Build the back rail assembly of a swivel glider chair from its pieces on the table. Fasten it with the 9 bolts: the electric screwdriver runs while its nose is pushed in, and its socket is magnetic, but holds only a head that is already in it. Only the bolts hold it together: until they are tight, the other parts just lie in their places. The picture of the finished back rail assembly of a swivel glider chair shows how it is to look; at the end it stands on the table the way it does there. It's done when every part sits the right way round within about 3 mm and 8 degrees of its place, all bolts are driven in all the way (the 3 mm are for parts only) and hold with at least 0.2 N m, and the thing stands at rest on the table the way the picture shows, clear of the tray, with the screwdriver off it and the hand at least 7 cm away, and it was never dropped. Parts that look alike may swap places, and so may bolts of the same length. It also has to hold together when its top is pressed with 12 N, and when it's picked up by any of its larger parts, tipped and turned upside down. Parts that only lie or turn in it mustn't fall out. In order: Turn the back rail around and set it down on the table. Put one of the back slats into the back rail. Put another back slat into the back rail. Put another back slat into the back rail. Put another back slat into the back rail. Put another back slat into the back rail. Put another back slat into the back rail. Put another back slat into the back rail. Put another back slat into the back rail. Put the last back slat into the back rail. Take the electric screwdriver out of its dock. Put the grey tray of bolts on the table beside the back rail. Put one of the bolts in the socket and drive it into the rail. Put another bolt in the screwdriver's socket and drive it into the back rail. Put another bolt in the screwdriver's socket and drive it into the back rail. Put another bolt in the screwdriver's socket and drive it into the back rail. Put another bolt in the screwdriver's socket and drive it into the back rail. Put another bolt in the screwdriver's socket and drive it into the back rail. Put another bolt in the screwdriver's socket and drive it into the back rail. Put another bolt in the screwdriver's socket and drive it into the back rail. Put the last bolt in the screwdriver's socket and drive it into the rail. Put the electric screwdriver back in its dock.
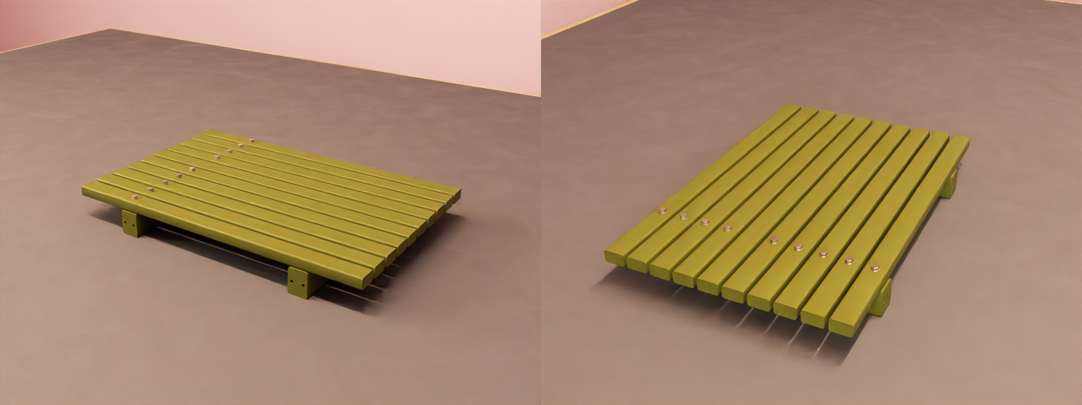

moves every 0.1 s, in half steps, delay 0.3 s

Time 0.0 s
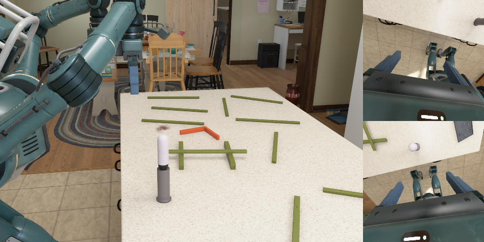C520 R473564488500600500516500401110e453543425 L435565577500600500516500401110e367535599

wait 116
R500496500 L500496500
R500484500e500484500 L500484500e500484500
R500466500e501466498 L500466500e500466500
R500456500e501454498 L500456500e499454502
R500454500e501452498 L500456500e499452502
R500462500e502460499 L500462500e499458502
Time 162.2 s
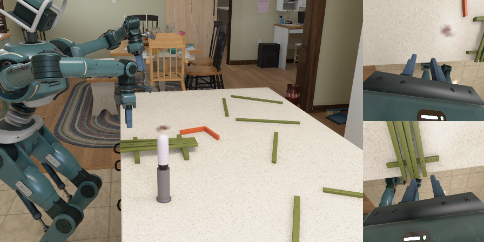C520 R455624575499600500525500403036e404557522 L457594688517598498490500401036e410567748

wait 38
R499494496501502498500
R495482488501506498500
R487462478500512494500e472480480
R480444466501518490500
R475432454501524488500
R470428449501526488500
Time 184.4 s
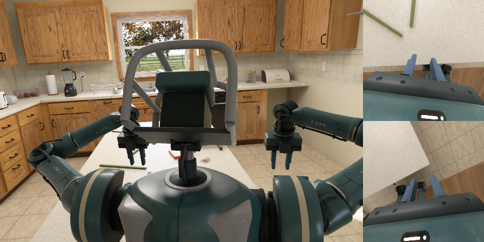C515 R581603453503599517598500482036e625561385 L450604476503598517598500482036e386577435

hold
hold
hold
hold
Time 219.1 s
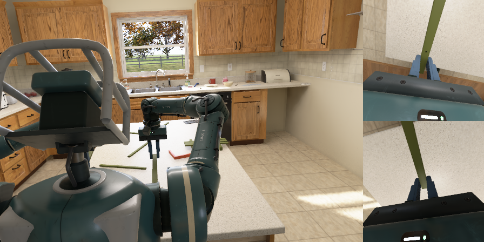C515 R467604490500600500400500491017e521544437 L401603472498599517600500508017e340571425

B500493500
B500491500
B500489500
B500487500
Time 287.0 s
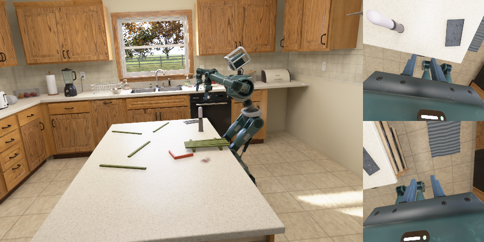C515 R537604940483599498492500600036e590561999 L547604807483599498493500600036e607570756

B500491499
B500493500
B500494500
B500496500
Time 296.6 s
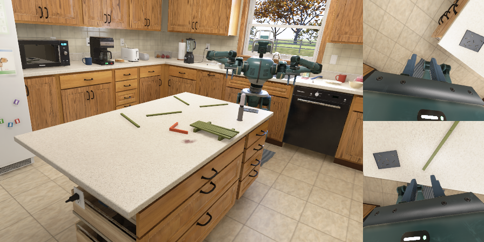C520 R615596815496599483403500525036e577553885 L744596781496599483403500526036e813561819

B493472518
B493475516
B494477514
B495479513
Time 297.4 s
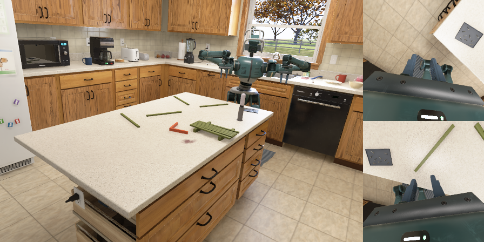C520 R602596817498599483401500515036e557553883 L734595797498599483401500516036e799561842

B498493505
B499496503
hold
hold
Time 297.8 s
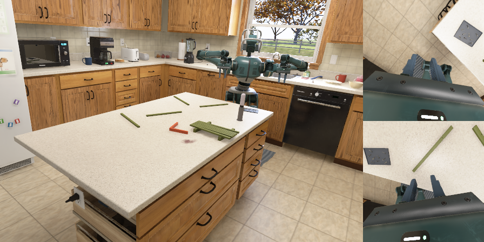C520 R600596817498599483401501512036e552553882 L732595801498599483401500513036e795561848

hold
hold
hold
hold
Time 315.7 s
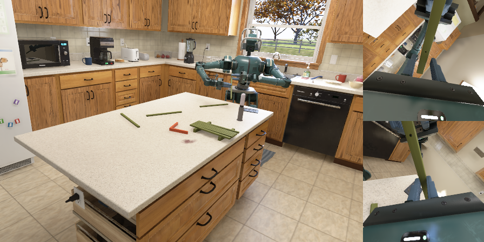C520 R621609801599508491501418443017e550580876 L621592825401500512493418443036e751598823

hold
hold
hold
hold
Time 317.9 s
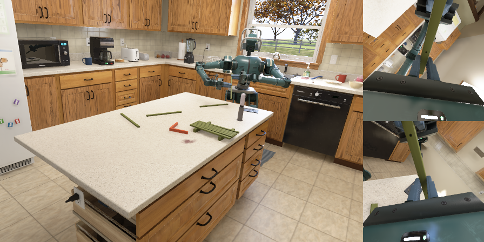C520 R621609801599508491501418442017e550580876 L621592825401500512493418443017e751598823

hold
hold
R496500500 L504500500
R487498501 L512500500
R478496502498500501500 L524500497499500498500
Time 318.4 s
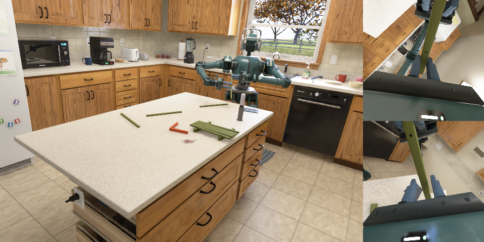C520 R621609801599508491501418442036e550580876 L621592825401500512493418443017e751598823

R470496504493500504500 L538502493495500496500
R466496506484498508500 L553502487491500489500
R472494508472496515500 L564506478485500474500
R482494509458494523500 L570506469477500462500
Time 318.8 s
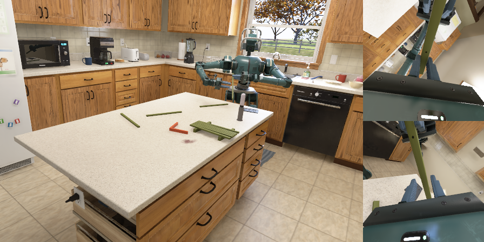C520 R617608801599509491502418443036e550580877 L625592825401501512492418443017e754598824

R489496509448490526500 L574508465471502452500
R493496509445488529500 L579508460468504447500e539388514
R495496508443486530500 L582508458467506445500
R495494508443484530500 L585508458469508444500
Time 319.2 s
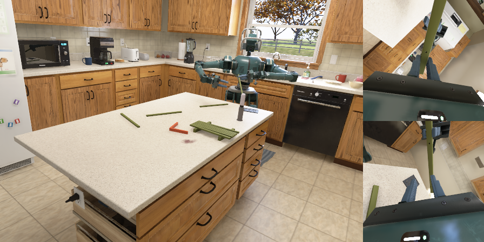C520 R612607803598519491515407467036e548578880 L640593819404524510474415455017e766584825

R495494508444480531500 L585508458468508442500
R495494508446478530500 L585504458469510441500
R496494509448476529500 L586504460472514442500e492440514
R493496509450474530500e496488509 L587504459475516443500
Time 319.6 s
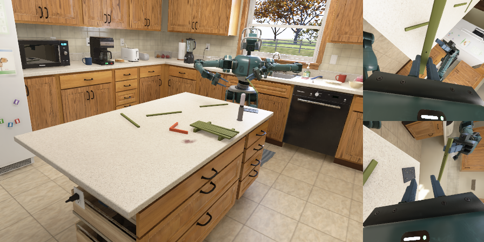C520 R611606805592537490538408511036e547575884 L658595810422563504438425476017e773564829

R493494509451472532500 L589502458477516442500e483454510
R495494508451468532500e499486505 L589500458478516441500
R493496509453466531500 L581500460482516443500e474466504
R493490509455464530500e500484504 L568494466485514451500
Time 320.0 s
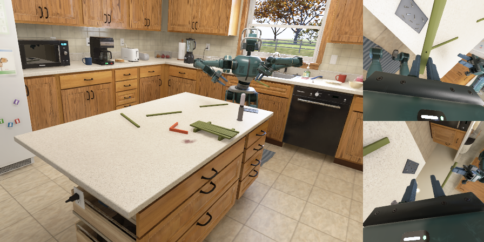C520 R609605807584553488550432553036e546573886 L678596802456590494410456497017e773550832

R495494510459464532500 L549498477490510464500
R496492509459462532500 L528496485492506479500
R493496509460458531500 L512500493497504490500
R492494507463456532500
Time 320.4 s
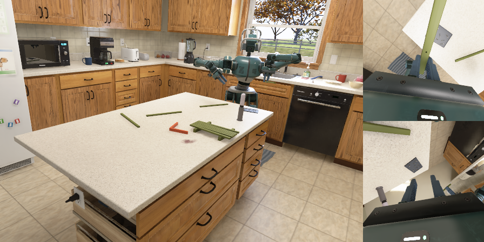C520 R608604809573567487544469585036e546571887 L695595794492599485401493510017e768543833

R493494509466456532500
R493492509467454531500
R493492509470454532500
R491492508473452533500
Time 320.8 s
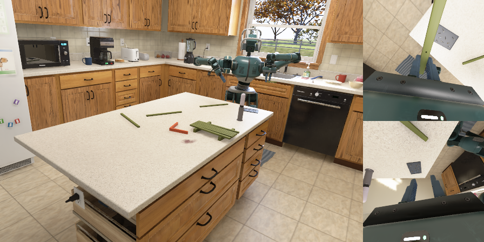C520 R607603811559580486516505599036e546569887 L697595792498599483401500512017e767542833

R492492510474448534500
R492492510476448533500e505484492
R493490509477446532500
R492490507482448532500
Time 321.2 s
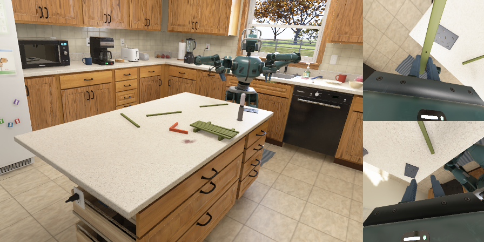C520 R605601813543589486476527593036e546567886 L697595792498599483401500512017e767542833

R492490507485448533500
R493492509487446533500
R492492510490444534500
R491490508492444533500
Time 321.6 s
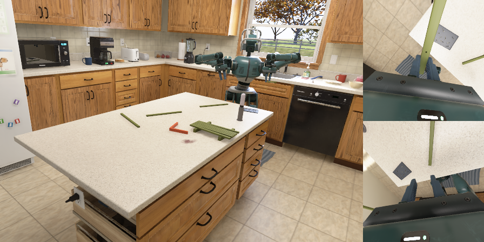C520 R603599815525595484434529570036e548564884 L697595793498599483401500512017e767542833

R492488507495446531500e508482486
R494492506498456527500
R496494505498468520500
R495496503498480513500
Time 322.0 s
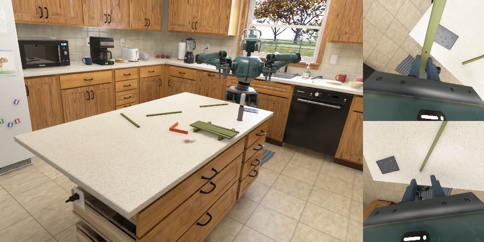C520 R601597816507598484406512533036e549562881 L697595792498599483401500512017e767542833

hold
hold
hold
hold
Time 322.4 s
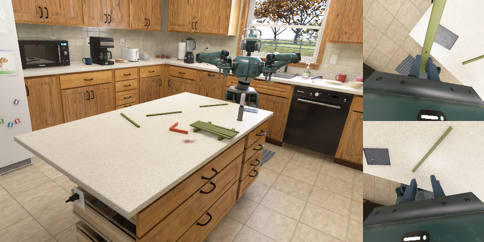C520 R599595817497598483401499512036e550560879 L697595793498599483401500512017e767541833

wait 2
B501502497
B503508490
B506515481
B510522473
B513527467
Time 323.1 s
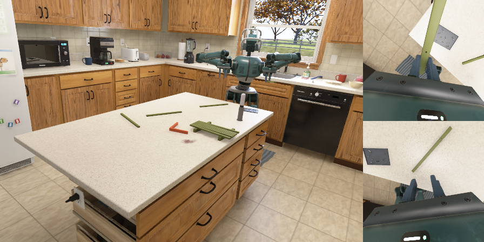C520 R599595817498598483401500513036e550560879 L697595792498599483401500513017e767541833

B514530462
B514531460
B514530461
B513528464
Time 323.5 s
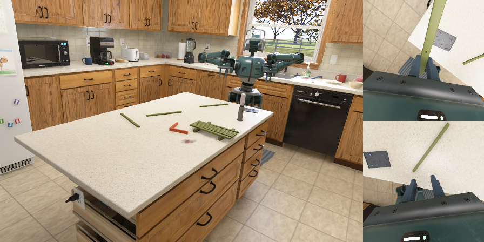C520 R601595819496598483402500522036e556560884 L695595785496599484402500522017e768541821

B511524469
B508518476
B505512485
hold
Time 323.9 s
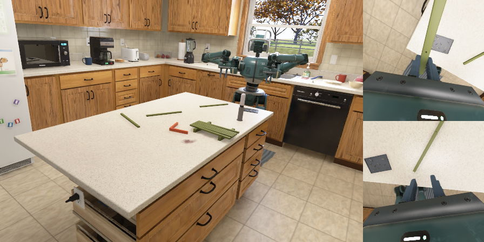C520 R602595820494598484406500533036e566560891 L692595776494599484406500533017e769541803

hold
hold
hold
hold
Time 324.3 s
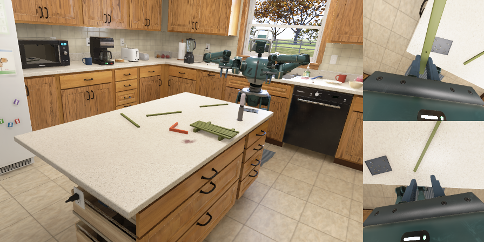C520 R603595821493598484407500536036e570560893 L691595773494599485407500537017e769541795

hold
hold
hold
hold
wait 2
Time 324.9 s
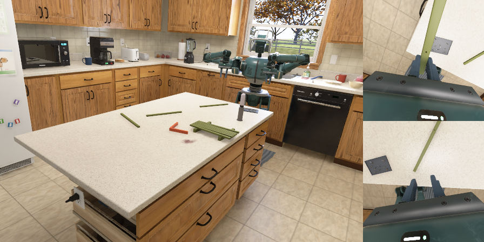C520 R603595821493598484407500536036e570560893 L691595773494599484407500536017e769541796

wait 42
R496502498500506500500
R492506495499516498500
R487514489497532495500
R481522484496550493500
R477526481497560490500
R476528479497564490500
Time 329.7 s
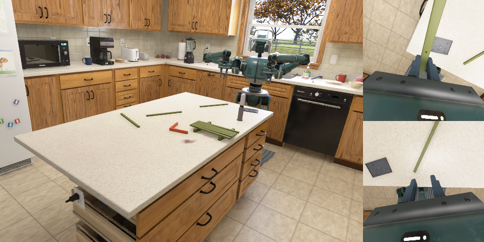C520 R602596821493598484409500542036e570560893 L691595773494599484407500536017e769541796

R475528478495566491500
R475528478494568490500
R473528479494566490500e500502496
R474528480495566491500
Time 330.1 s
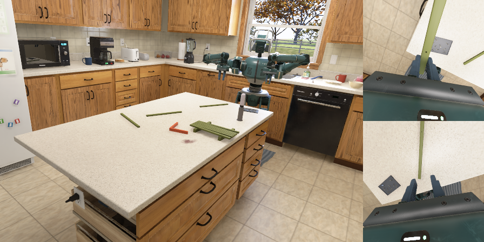C520 R597601817493599484435507576036e570562892 L691595773494599484407500536017e769541796

R473526479493568492500
R474528480492568491500
R474526480494566490500
R473526479495566491500
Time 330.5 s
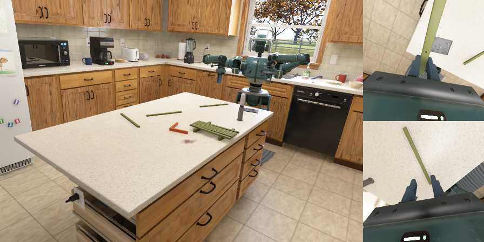C520 R592608812492598485481514597036e570563890 L691595773494599484407500536017e769541796

R473528479495568491500
R473526479492566491500
R473526479492568491500e503504489
R473528479493568492500
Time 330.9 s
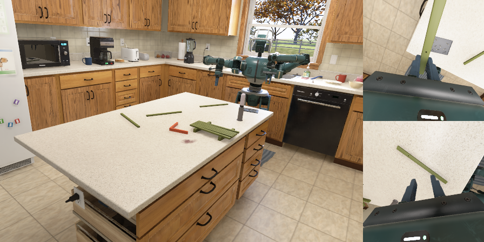C520 R586614807491598485533517593036e570565887 L691595773494599484407500536017e769541796

R475528478493566492500
R473530479492566491500
R476528479492566491500
R474528480492568491500
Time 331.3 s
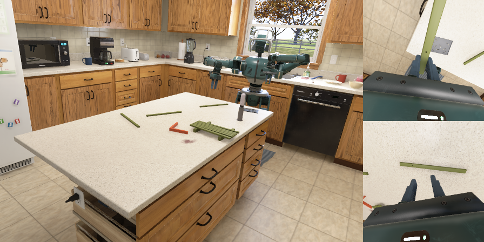C520 R580620802490598485576518563036e571567884 L691595773494599484407500536017e769541796

R473528479492566491500
R473528479493566492500e508506481
R473528479491568493500
R474526480490566492500
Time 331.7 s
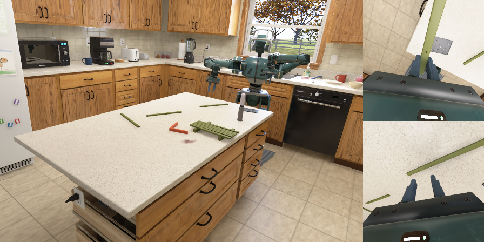C520 R574626797489598485598513516036e572570880 L691595773494599484407500536017e769541796

R474528480492566491500
R473528479492566491500
R475528478490566492500
R477528477491564493500
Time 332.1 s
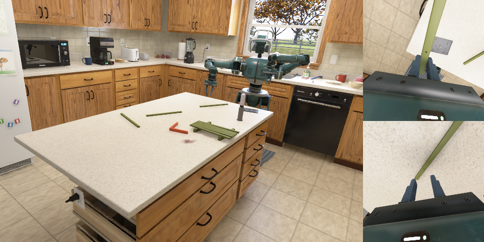C520 R568633792488598485593506465036e573572876 L691595773494599485407500536017e769542796

R479532480494558494500
R485536486494544494500
R489536493495528496500
R493528497497512499500
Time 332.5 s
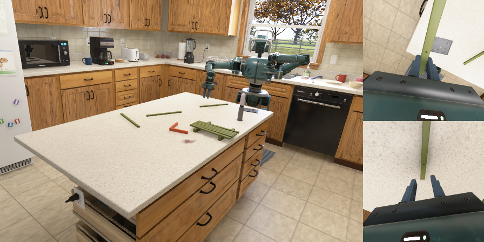C520 R563639788487598486565497424036e576576870 L691595773494599484407500536017e769542796

R499516498
R500506500
hold
hold
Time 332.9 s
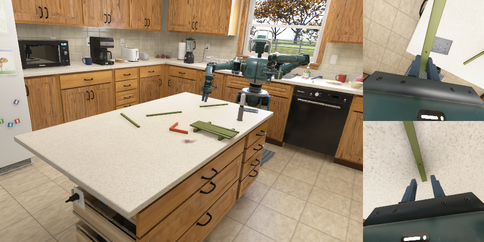C520 R560646785487598486545493411036e578580867 L691595773494599484407500536017e769542796

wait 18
R500506500
R502518499
R502530499
R503536501
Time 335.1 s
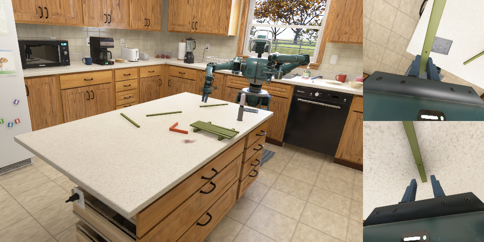C520 R560647785486598486545493411036e578580867 L691595773494599484407500536017e769542796

R501536502
R500526500
R500514500
hold
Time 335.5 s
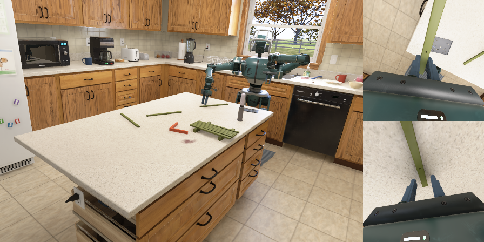C520 R560653785487598486545493411036e578583866 L691595773494599484407500536017e769542796

hold
R500500500500500500464
hold
hold
